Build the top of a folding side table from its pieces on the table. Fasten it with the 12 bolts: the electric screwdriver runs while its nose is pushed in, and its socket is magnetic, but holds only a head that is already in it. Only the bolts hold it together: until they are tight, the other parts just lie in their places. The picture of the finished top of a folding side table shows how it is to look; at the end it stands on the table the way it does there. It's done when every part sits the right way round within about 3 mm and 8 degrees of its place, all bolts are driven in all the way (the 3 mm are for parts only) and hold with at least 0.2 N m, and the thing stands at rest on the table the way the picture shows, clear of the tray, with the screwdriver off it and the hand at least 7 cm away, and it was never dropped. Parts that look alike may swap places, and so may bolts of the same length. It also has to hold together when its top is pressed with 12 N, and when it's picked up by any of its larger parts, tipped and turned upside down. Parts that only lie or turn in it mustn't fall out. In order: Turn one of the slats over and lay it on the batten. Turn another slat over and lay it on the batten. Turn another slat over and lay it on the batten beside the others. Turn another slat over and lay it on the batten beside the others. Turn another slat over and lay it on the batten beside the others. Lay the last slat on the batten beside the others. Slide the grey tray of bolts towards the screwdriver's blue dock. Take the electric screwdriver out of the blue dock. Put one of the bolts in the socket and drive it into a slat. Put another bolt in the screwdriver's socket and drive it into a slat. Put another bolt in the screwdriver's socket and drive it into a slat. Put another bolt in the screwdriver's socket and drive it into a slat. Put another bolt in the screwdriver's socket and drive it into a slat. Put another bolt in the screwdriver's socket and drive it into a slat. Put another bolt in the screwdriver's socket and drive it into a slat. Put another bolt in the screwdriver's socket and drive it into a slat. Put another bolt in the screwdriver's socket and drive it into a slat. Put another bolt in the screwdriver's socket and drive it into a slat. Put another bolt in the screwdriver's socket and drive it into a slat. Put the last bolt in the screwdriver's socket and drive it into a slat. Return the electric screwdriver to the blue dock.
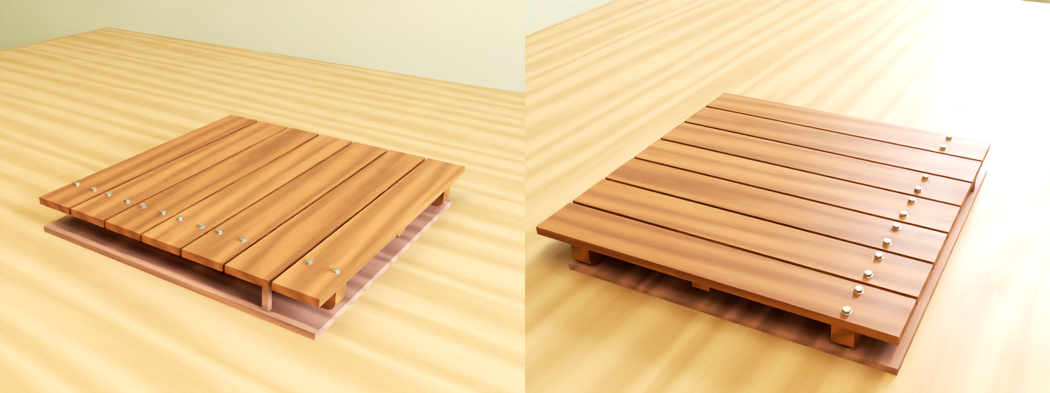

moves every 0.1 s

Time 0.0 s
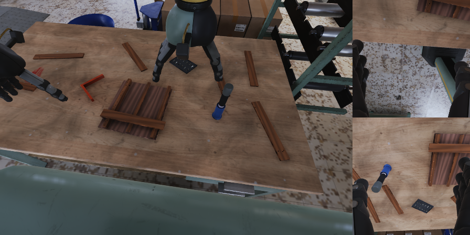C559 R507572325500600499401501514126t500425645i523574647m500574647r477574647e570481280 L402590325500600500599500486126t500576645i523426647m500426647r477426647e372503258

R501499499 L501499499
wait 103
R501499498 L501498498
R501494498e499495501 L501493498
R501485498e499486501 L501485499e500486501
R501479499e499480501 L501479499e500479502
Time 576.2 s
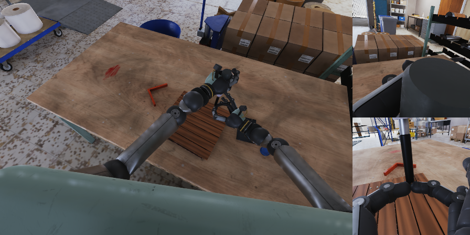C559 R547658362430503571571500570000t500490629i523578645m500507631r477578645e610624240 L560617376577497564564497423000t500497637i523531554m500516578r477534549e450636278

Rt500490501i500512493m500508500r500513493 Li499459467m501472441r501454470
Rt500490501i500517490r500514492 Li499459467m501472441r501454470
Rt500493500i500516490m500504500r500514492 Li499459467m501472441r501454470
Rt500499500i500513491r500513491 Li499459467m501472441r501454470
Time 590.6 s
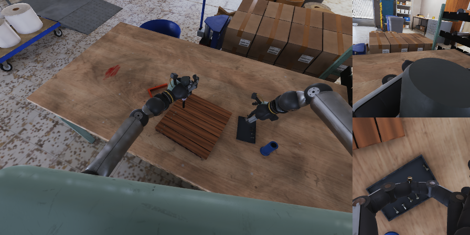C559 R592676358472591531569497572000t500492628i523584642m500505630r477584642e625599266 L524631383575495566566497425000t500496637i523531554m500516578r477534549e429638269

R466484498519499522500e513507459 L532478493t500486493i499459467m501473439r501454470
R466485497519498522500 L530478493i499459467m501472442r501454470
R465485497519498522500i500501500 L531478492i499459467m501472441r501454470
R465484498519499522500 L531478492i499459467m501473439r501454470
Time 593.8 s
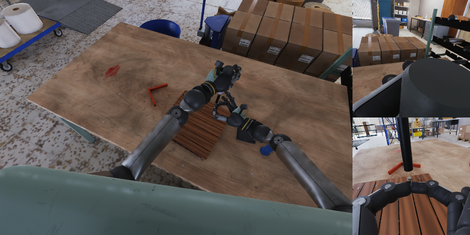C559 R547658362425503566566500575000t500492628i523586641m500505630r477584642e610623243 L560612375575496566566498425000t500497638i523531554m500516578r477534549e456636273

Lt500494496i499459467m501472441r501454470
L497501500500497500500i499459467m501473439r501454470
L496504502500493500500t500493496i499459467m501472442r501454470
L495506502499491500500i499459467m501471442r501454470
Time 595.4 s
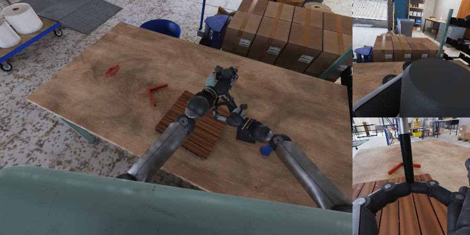C559 R547658362425503566566500575000t500492629i523580644m500506631r477581644e610623243 L557616377564496576576497436000t500497637i523531554m500516578r477534549e460637267

Ri500497501r500497502 L501498497t500486494i499459467m501474440r501454470
R499499499 L501499499t500486493i499459467m501473442r501454470
L500501500t500485493i499459467m501474440r501454470
Rr500499500 Lt500493497i499459467m501473442r501454470
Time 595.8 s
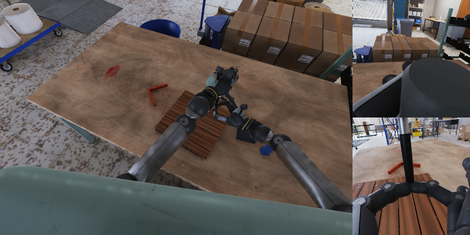C559 R547658362425503566566500575000t500492629i523578645m500506631r477579645e610623243 L558617377565496576576498435000t500497637i523531554m500516578r477534549e460637267

L498500500t500496498i499459467m501474440r501454470
Lt500497499i499459467m501473442r501454470
Lt500496498i499459467m501473442r501454470
Lt500496498i499459467m501473439r501454470
Lt500495498i499459467m501471442r501454470
Lt500493498i499459467m501472442r501454470
Lt500492497i499459467m501472442r501454470
Lt500491497i499459467m501472440r501454470
Lt500490496i499459467m501474440r501454470
Lt500489495i499459467m501472442r501454470
Lt500489495i499459467m501472439r501454470
Lt500488495i499459467m501474440r501454470
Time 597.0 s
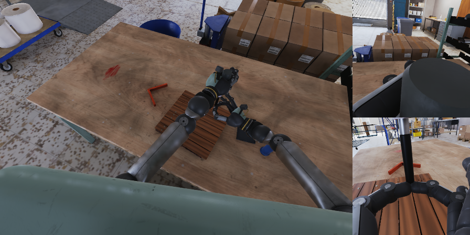C559 R547658362425503566566500575000t500492629i523578645m500506631r477578645e610623243 L558617378565497576576498435000t500499638i523531554m500517578r477534549e460637267

Lt500488494i499459467m501474440r501454470
Lt500487494i499459467m501471441r501454470
Lt500486494i499459467m501471441r501454470
Lt500486494i499459467m501472442r501454470
Lt500486493i499459467m501473442r501454470
Lt500485492i499459467m501471441r501454470
Lt500484492i499459467m501473439r501454470
Li499459467m501471441r501454470
Rt500503498m500497498 Lt500493497i499459467m501473439r501454470
Rt500501500m500499500 Lt500496499i499459467m501471441r501454470
Rt500499500m500501500 Lt500497499i499459467m501473439r501454470
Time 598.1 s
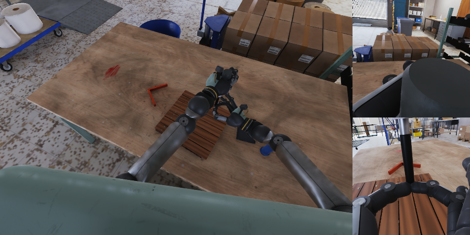C559 R547658362425503566566500575000t500492629i523578645m500506631r477578645e610623243 L558617378565496576576498435000t500499637i523531554m500517578r477534549e460637267

Lt500497499i499459467m501471441r501454470
Rt500498500m500501500 Li499459467m501471441r501454470
Rt500498500m500502500 Lt500494498i499459467m501472442r501454470
Rt500494500m500505500 Lt500493497i499459467m501473442r501454470
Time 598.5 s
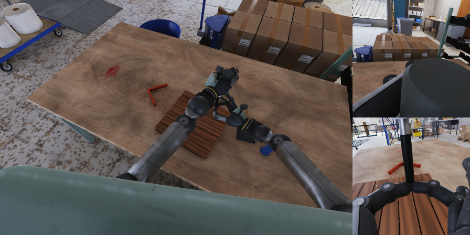C559 R547658362425503566566500575000t500490629i523578645m500507631r477578645e610623243 L558617378565496576576498435000t500501639i523531554m500517578r477534549e460637267

Rt500490501i500511494m500508500r500511494 Lt500492497i499459467m501470442r501454470
Rt500489501i500517491r500517491 Lt500491496i499459467m501472442r501454470
Rt500493500r500516490 Lt500490496i499459467m501473442r501454470
Rt500499500i500513491r500513491 Lt500489495i499459467m501471442r501454470
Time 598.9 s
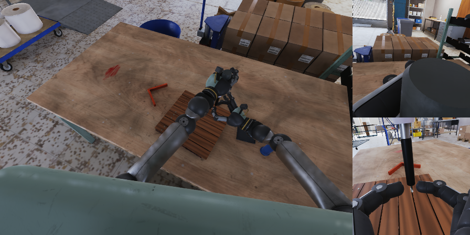C559 R547657362425503566566500575015t500481629i523593637m500514631r477592637e610623243 L558617378564496576576498435000t500500638i523531554m500517578r477534549e460637267

Rt500502500i500509493r500509493 Lt500488495i499459467m501471442r501454470
R499500498i500507494r500507494 L499496499i499459467m501472442r501454470
R501500497t500502500r500504497 L499493499t500487494i499459467m501472442r501454470
R504499494 L496491500t500487494i499459467m501473440r501454470
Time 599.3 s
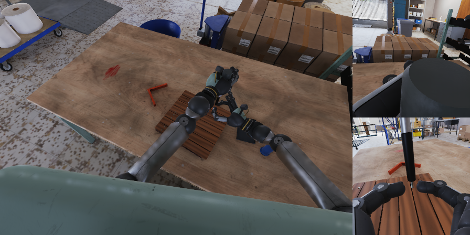C559 R548658362425503566566500575014t500483629i523600631m500515631r477602630e610623242 L558616378564495576576498435000t500499638i523531554m500517578r477534549e460637267

R508498491i500503497 L488494502499501500500t500486494i499459467m501473439r501454470
R509499490499499499500t500501500 L478501506499502500500t500486493i499459467m501474440r501454470e480502508
R506502490498497496500 L469510509500503500500t500485493i499459467m501471441r501454470
R497507495497493493500i500502498m500499500 L462517512500504500500i499459467m501473439r501454470
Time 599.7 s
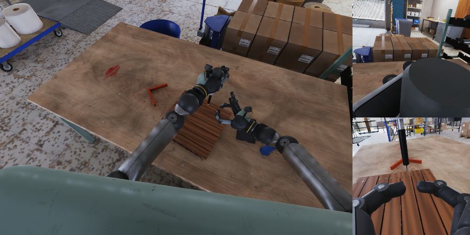C559 R550659358423507564564499577013t500484629i523600631m500515631r477602629e613621240 L548618381567495574574497433000t500497637i523531553m500517578r477534549e453638270

R484510504495489491500t500502499i500501499m500496498r500499501 L460521512499504500500t500485492i499459467m501474440r501454470
R475512511494488489500t500503498i500498502m500494497r500496504 L459521513499504501500t500492496i499459467m501473442r501454470
R473512512494488489500t500504498i500495504m500494497r500493506 L459521513500504501500t500496498i499459467m501473442r501454470
R475511510494489490500t500503499i500494504r500493506 L460519513500504500500t500497499i499459467m501473439r501454470
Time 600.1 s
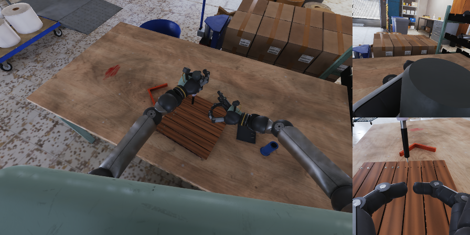C559 R541665362416524548549498587005t500486628i523596635m500509628r477598633e614617254 L531628386571496570570497429000t500499637i523531553m500517578r477534549e439638271

R478509509495490491500t500503499i500494504m500497499r500493505e492489539 L463518511500504500500i499459467m501471441r501454470
R481508508496491492500t500502500i500494504m500498500r500495504 L466517510500503500500t500495499i499459467m501471441r501454470
R484507507496492493500t500502500i500493504m500498500r500496503 L472517508499503501500t500494498i499459467m501472442r501454470
R486507505496493494500t500500502i500511492m500503503r500508493 L480516505499502501500t500493497i499459467m501473442r501454470
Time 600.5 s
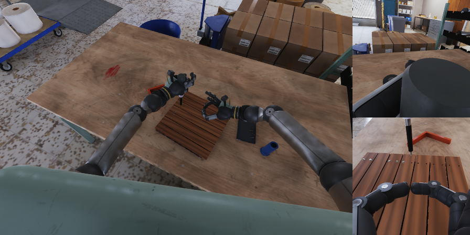C559 R533669365413536535537499593001t500488628i523589639m500507628r477593638e610614269 L518636391574496567567497426000t500501639i523531553m500517578r477534549e429636274

R489505504497495495500r500510492 L489515502t500492497i499459467m501471442r501454470
R492503503498496497500i500512491 L496514499t500491496i499459467m501471442r501454470
R495501501499497498500i500505496r500508493 L500510498t500490496i499459467m501472442r501454470
R497500500r500504496 L500505499t500489496i499459467m501472443r501454470e498499504
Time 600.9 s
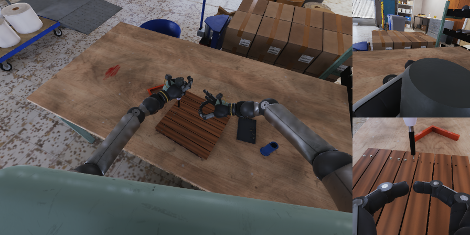C559 R530671367413540530532500595005t500488629i523602630m500510631r477601631e607612275 L516642391574496567567497426000t500500638i523531553m500517578r477534549e429636274

Rr500502498 Lt500488495i499459467m501472440r501454470
Lt500488495i499459467m501473440r501454470
Rr500503497 Lt500487494i499459467m501474441r501454470
Rr500503497 Lt500486494i499459467m501470441r501454470
Lt500486493i499459467m501471441r501454470
Lt500485493i499459467m501472442r501454470
Lt500485492i499459467m501473442r501454470
Lt500485492i499459467m501474441r501454470
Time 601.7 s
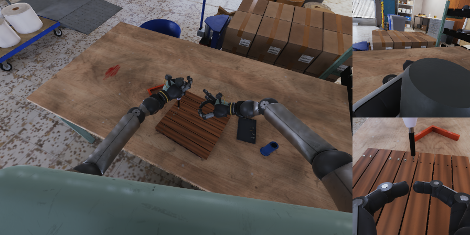C559 R530671367413540529532500595005t500488629i523603629m500510631r477601631e607612276 L516642391574496567567497426000t500497637i523531553m500517578r477534549e428636275

Lt500493497i499459467m501473443r501454470
Lt500496499i499459467m501473442r501454470
Lt500497499i499459467m501474441r501454470
Lt500496499i499459467m501473443r501454470
Lt500492497i499459467m501472440r501454470
Lt500491496i499459467m501473440r501454470
Lt500490495i499459467m501474441r501454470
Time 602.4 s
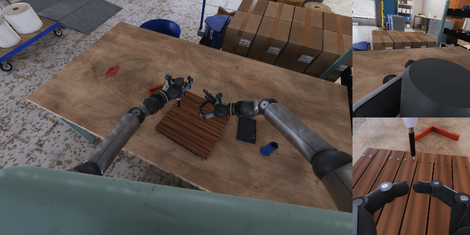C559 R530671367413540529532500595005t500488629i523603629m500510631r477601631e607612276 L516642391574496567567497426000t500501638i523531553m500517578r477534549e428636275

L500500499t500489495i499459467m501470441r501454470
L500502499t500488495i499459467m501471441r501454470
L500503499t500488495i499459467m501472442r501454470
L499503499t500488495i499459467m501473442r501454470
